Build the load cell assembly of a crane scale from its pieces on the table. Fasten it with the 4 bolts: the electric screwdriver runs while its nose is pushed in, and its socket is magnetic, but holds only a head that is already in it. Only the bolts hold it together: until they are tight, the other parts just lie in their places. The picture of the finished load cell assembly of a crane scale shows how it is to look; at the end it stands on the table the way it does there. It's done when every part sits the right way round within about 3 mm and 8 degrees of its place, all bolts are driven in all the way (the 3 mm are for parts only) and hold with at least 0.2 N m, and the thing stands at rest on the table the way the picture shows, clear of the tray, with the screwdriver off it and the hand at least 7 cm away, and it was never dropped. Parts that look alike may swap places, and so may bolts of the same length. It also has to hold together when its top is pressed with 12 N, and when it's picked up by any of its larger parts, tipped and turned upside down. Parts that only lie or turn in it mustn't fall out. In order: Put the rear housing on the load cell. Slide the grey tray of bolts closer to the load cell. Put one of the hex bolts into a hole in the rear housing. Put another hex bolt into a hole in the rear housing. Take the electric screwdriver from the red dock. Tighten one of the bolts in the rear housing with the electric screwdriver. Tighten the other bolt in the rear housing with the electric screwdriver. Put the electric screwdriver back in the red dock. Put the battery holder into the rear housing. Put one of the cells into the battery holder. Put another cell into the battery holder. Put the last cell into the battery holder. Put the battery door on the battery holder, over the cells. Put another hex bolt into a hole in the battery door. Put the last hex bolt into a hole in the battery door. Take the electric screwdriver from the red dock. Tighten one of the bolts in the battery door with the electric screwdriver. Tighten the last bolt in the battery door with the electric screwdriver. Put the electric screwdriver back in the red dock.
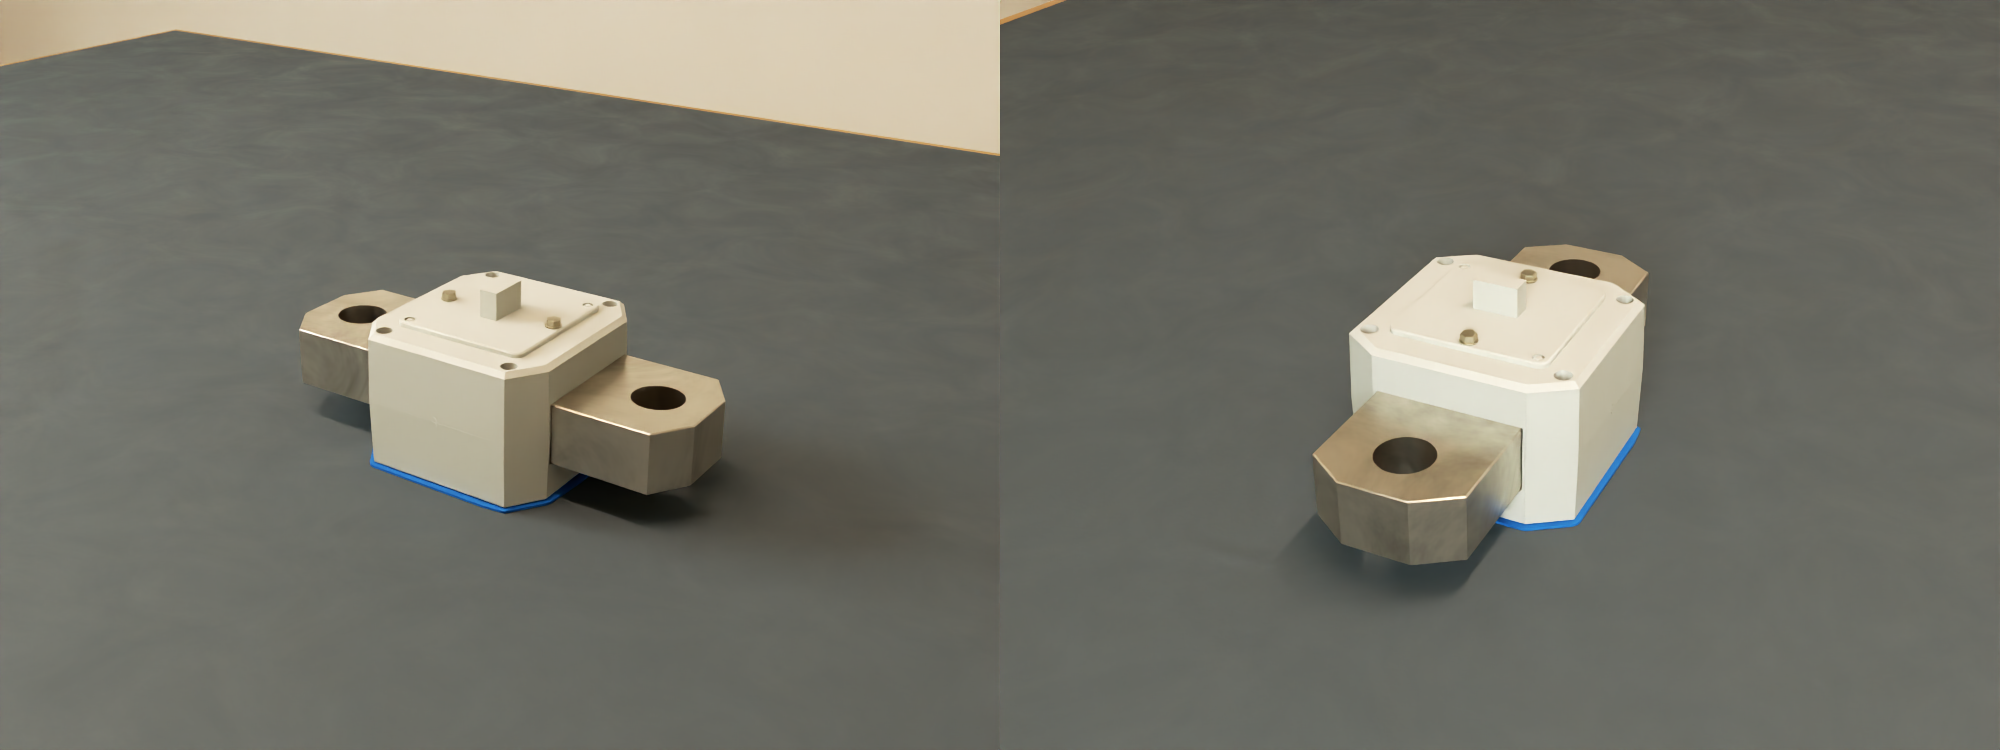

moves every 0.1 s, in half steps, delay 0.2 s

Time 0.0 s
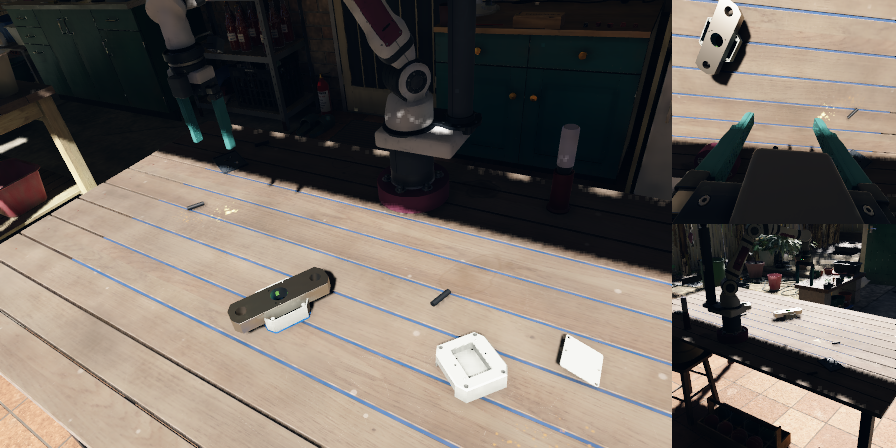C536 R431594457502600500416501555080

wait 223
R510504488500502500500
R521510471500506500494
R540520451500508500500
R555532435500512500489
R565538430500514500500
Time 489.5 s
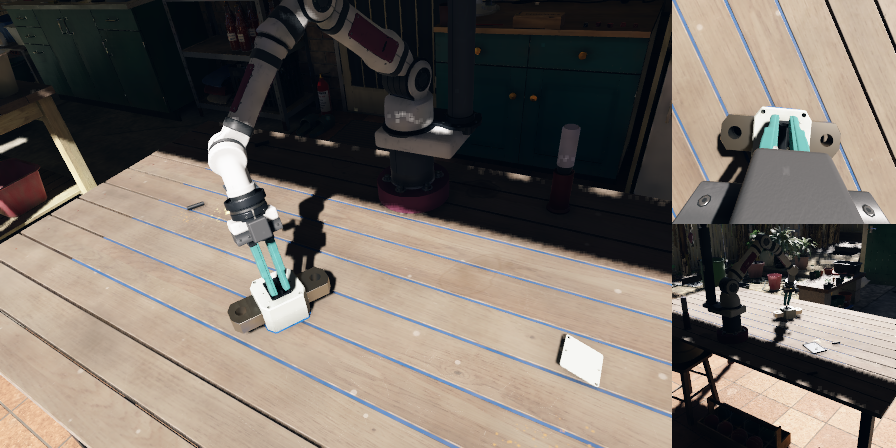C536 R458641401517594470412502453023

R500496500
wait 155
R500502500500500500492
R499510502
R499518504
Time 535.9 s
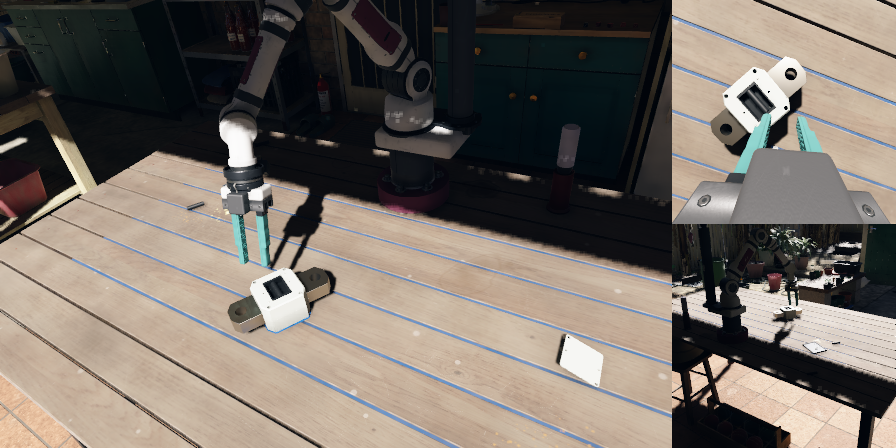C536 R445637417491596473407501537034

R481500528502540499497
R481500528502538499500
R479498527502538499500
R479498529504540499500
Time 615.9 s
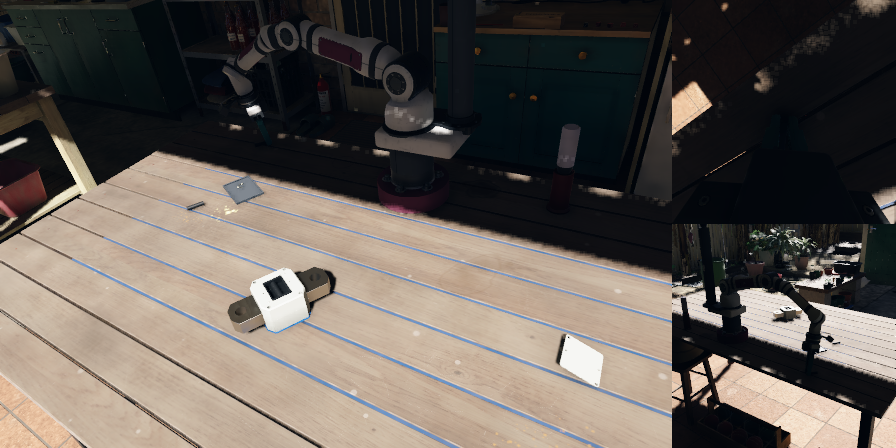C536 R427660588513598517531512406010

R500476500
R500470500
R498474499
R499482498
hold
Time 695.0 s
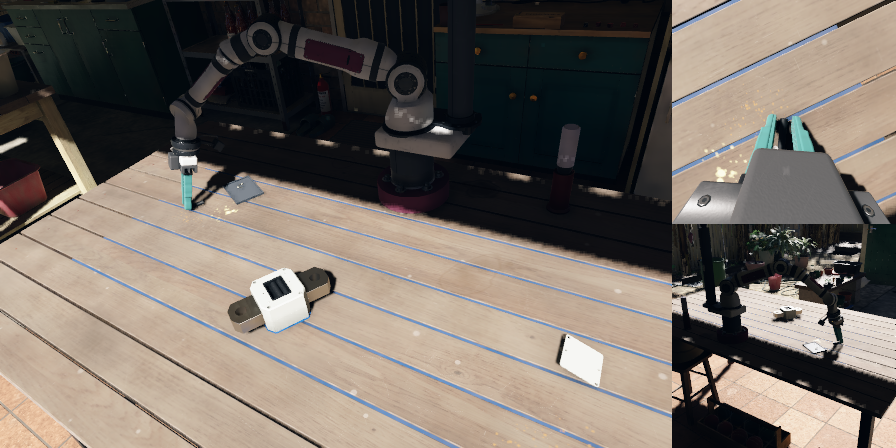C536 R383659505473595485455501590020

R500500500500500500503
hold
R500500500500500500492
hold
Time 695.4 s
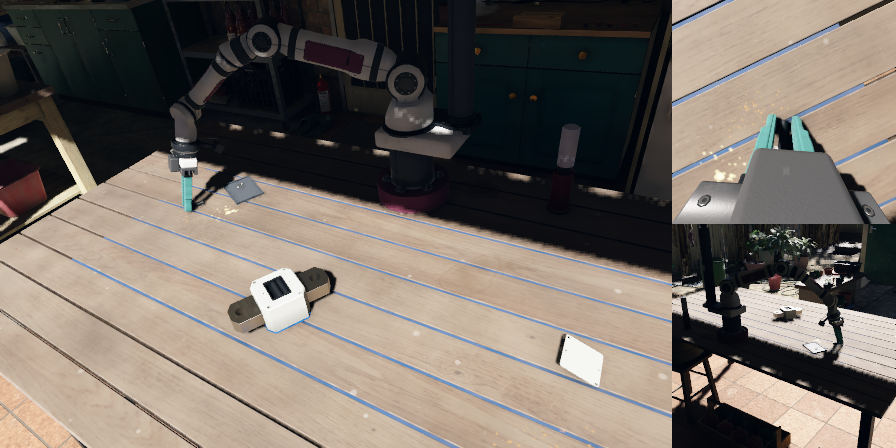C536 R383659505473595485455501589023

hold
R500500500500500500494
hold
R500500500500500500496
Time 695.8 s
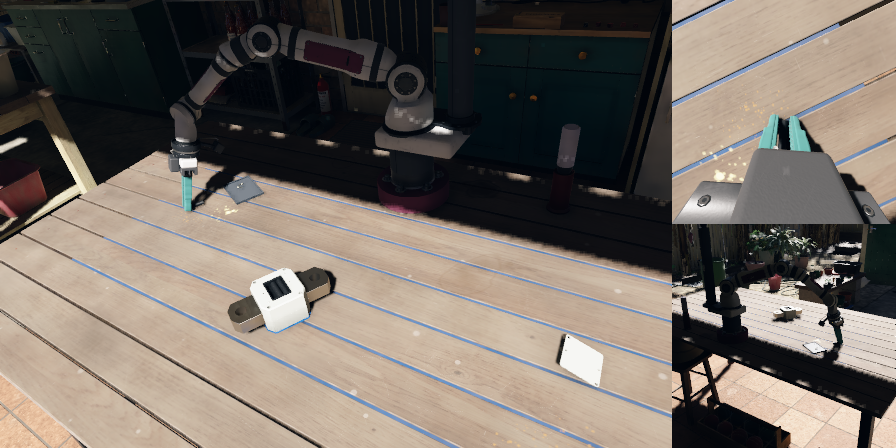C536 R383659506473595486455501589010

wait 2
R500492500
R500480500
R500472500
R500470500
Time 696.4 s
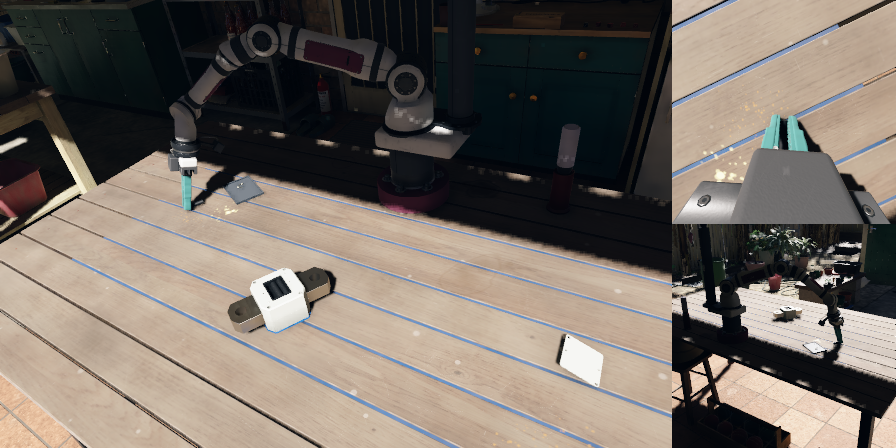C536 R383658506473595486455501590010

R499478502
hold
R500498500
hold
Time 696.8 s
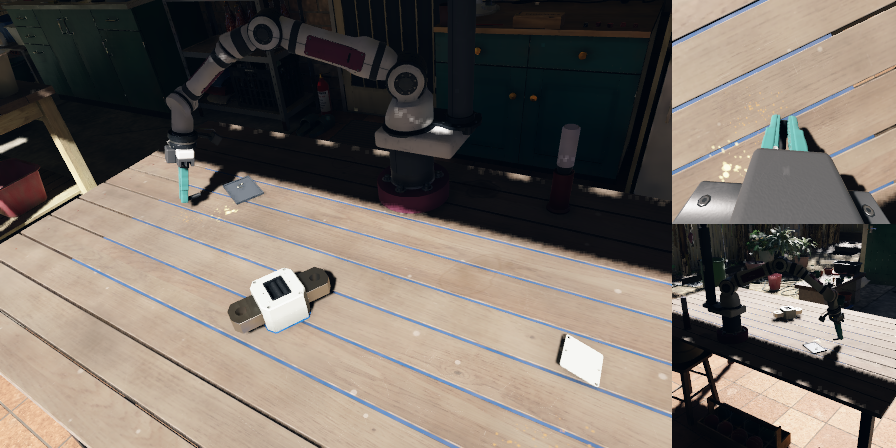C536 R383653506473595486455501590010

hold
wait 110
R504498495500502500500
R516492480501508498500
R529486461499516498500
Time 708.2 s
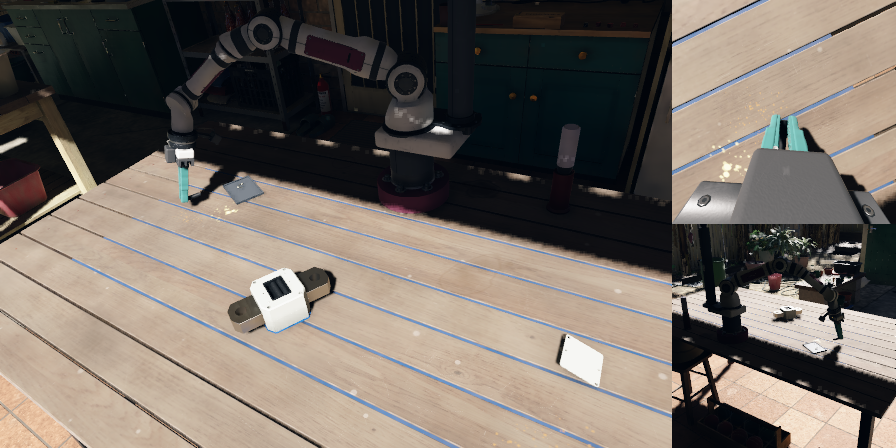C536 R383653505473595486456501590010

R542482437499524496500
R551480421498528493500
R559478415498530493500
R561474416495532494500
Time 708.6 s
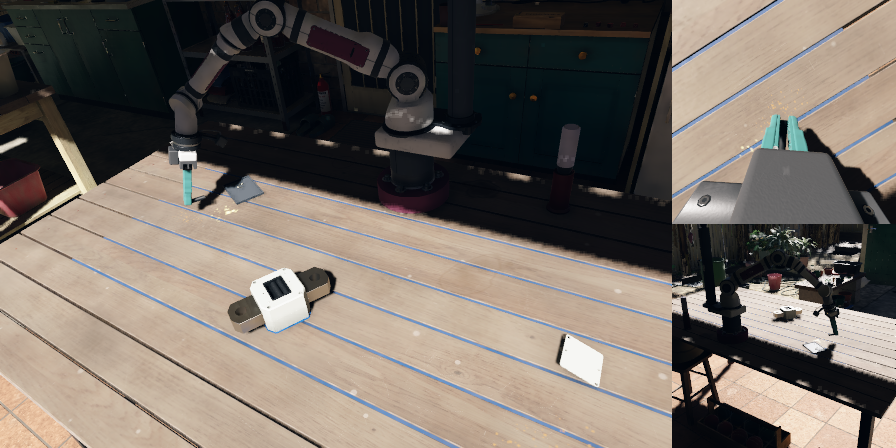C536 R391650494473596490471502596010

R561476416493534494500
R561476414493534496500
R559480415494532498500
R556482417494532500500
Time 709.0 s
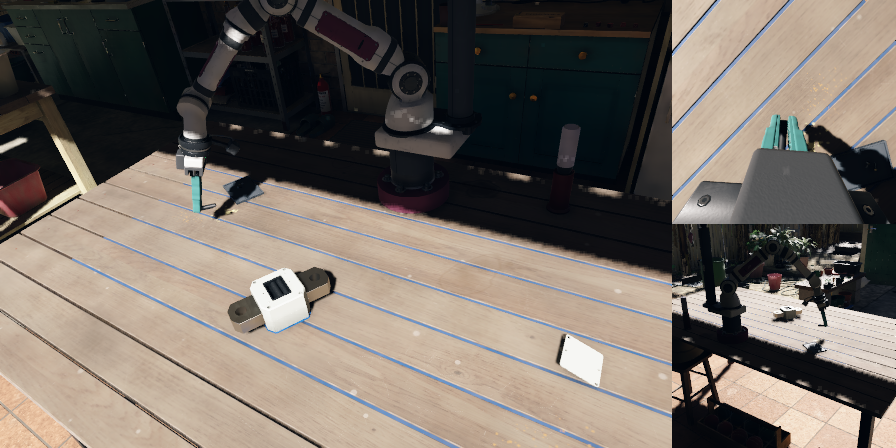C536 R403644476473596494495505600010

R554484418494532500500
R553486422493530502500
R550490425493530504500
R547490428493530504500
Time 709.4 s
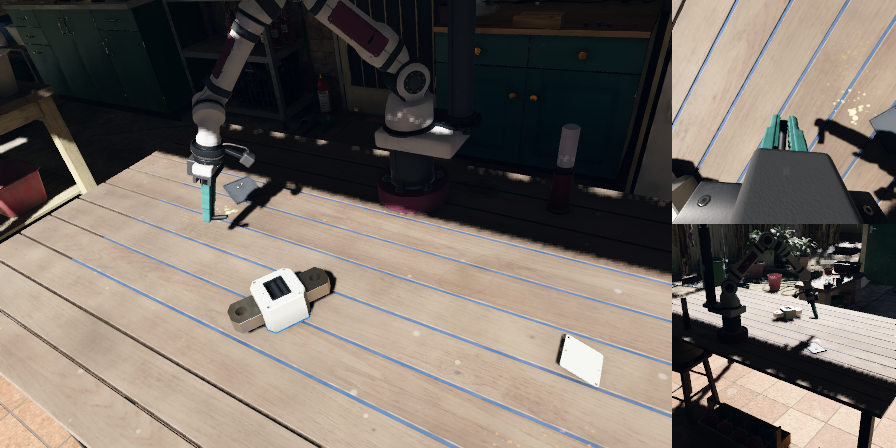C536 R414641459470595497517508598010

R545488428494528507500
R545490428494528507500
R545492428495528509500
R543492432497528511500
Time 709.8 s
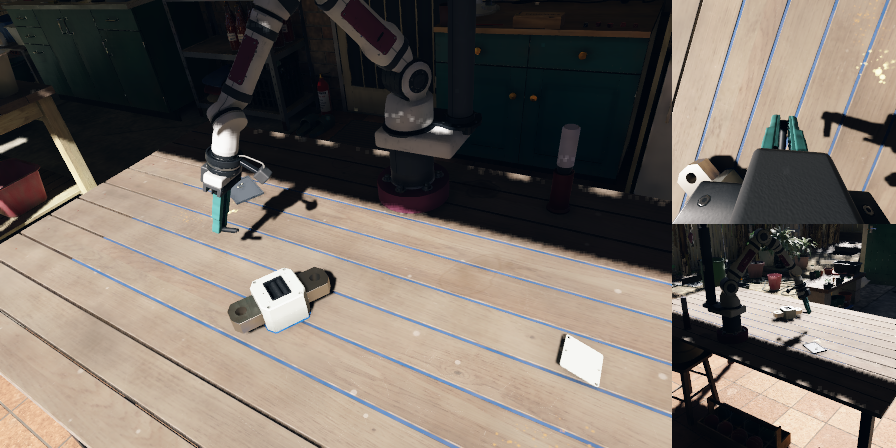C536 R424638445465594501537513592010

R545488434496530513500
R546486437496530513500
R549488435498532514500
R551492434499532516500
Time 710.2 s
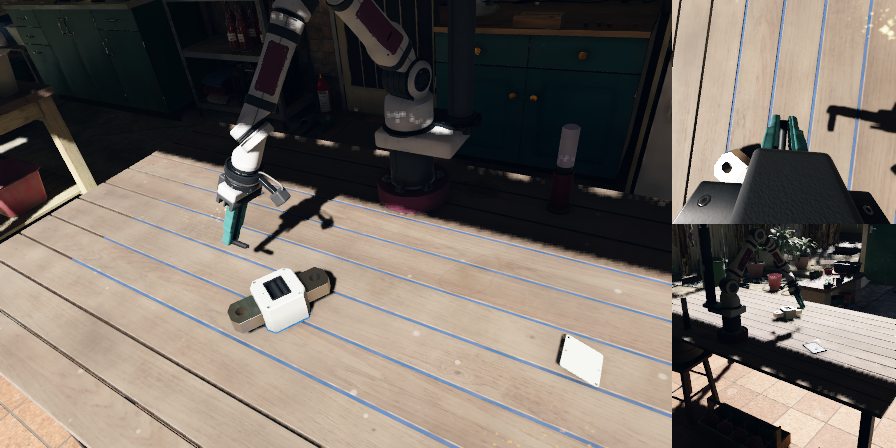C536 R433636431457590508554519582010

R549494435501532517500
R546496438503532518500
R545496440505530518500
R544500444507528519500
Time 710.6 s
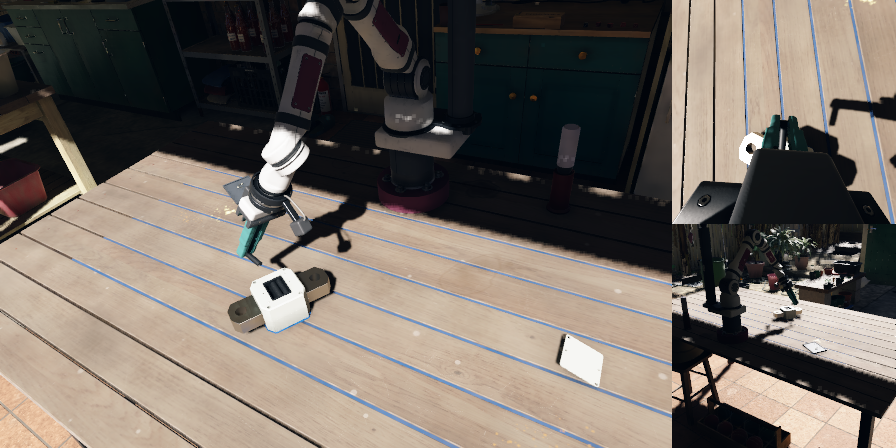C536 R443634417448583520569526568010

R538510449506526516500
R531518459505522512500
R518522476504512507500
R507522490
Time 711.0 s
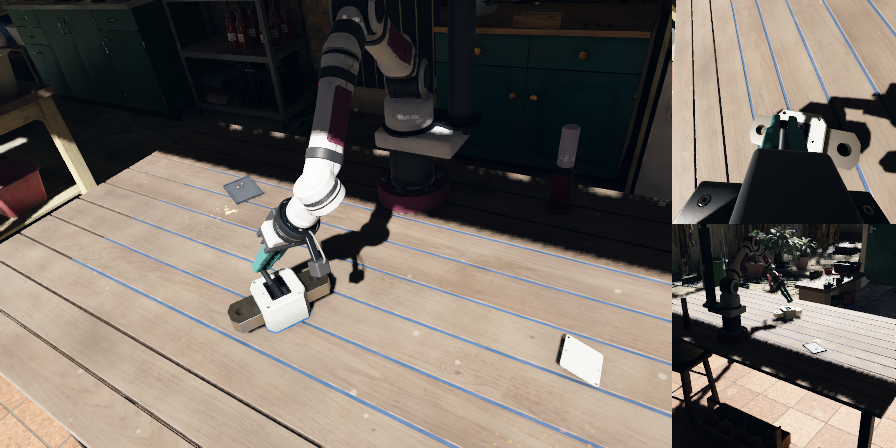C536 R451636407444575535577532555010

hold
R500504500500500500500
hold
hold
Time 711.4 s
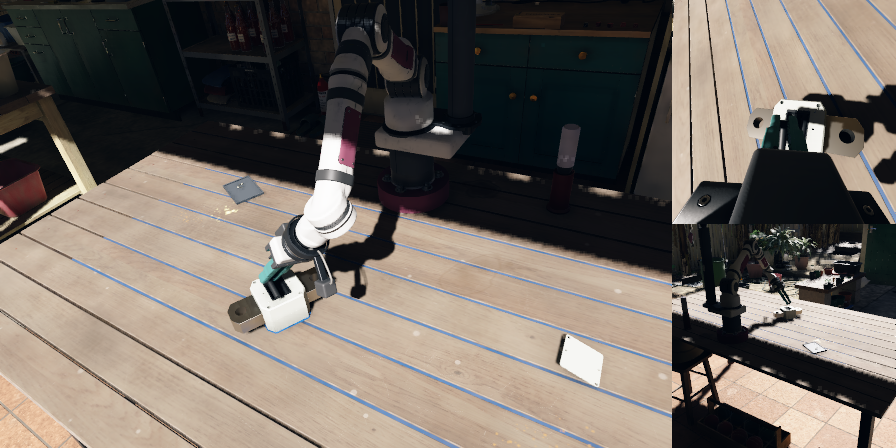C536 R452638406444574536578533554010

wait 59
R497500503
R492502512499500502500
R490504520
R490508520499500502500
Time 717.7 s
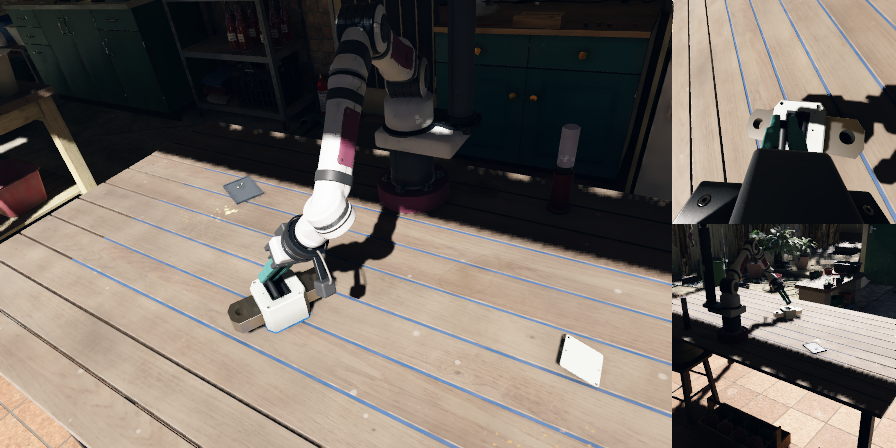C536 R451639407443574536578533554010

R492512514
R496514507
R498512501
R501512498
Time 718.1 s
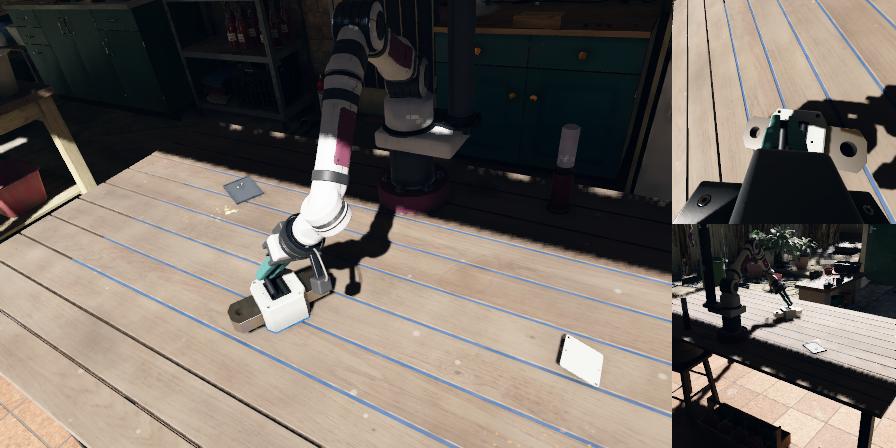C536 R449641410443574536577534554010

R501510496
R503510497
R501508498
hold
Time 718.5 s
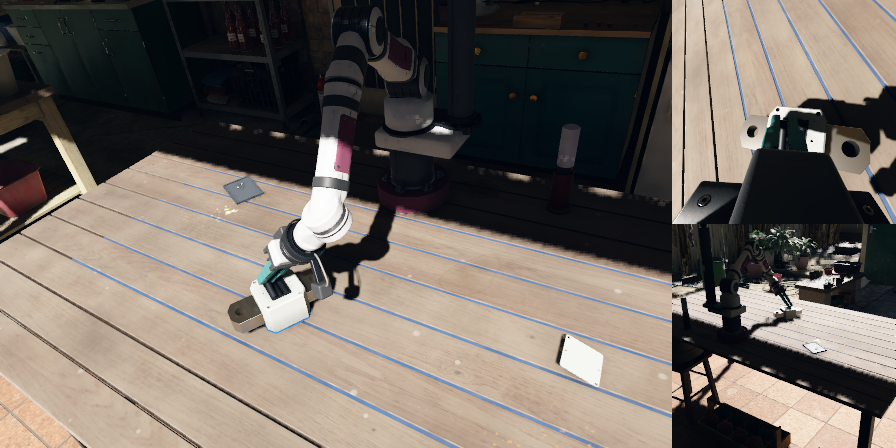C536 R449643410443573536577534553010

hold
hold
hold
hold
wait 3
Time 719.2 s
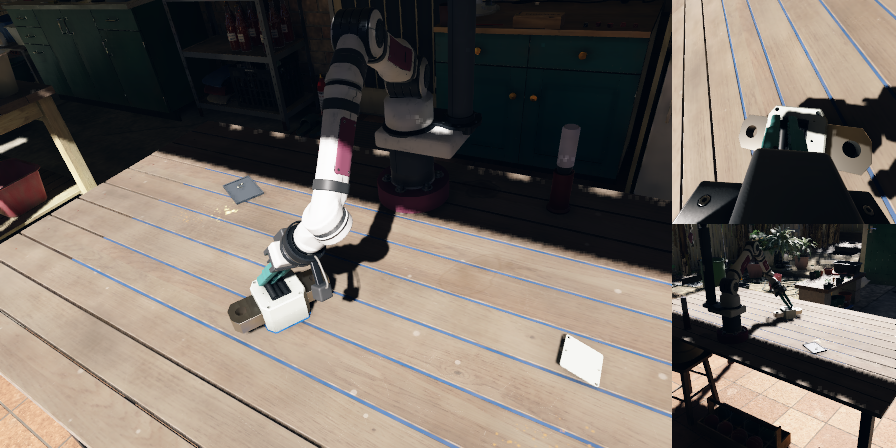C536 R449644410442573536577534553010

R503500497500498500514
R503500497500498500505
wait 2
R501496498500500500505
R502484499
